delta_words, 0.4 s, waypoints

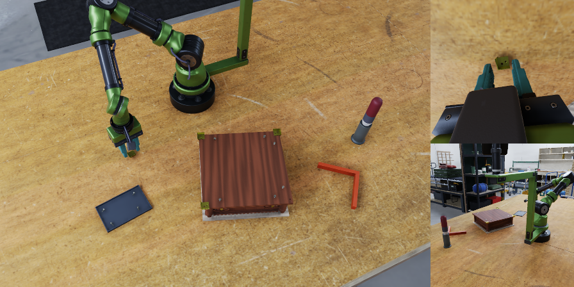R -271 1060 732, 0 100 0, 82 0 57, 34. Camera 1097, 1 81 58, 100 -1 0

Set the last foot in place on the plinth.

R down 16 near 1 tipaway 0
